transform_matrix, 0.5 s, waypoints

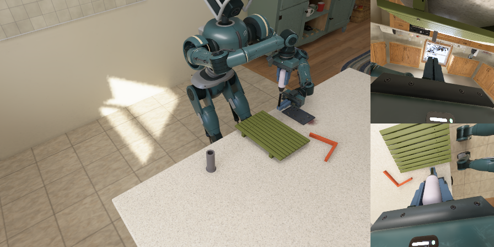R 471 -21 280, 0 1 -100, -100 0 0, 33. L 471 -8 115, 0 -99 -12, 100 0 0, 2. Base. Camera 1204 -991 1010, -67 38 -64, 56 83 -9
right matrix: 0.003 -1.000 0.003 0.471 -1.000 -0.003 0.013 -0.021 -0.013 -0.003 -1.000 0.280; gripper: 0.033
left matrix: 0.001 1.000 0.002 0.471 0.118 0.002 -0.993 -0.008 -0.993 0.001 -0.118 0.115; gripper: 0.002
base: 0.000 0.000 0.000

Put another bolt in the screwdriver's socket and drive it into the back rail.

right matrix: 0.003 -1.000 0.003 0.470 -1.000 -0.003 0.012 -0.021 -0.012 -0.003 -1.000 0.280; gripper: 0.000
left matrix: 0.001 1.000 0.002 0.471 0.117 0.002 -0.993 -0.008 -0.993 0.001 -0.117 0.123; gripper: 0.000
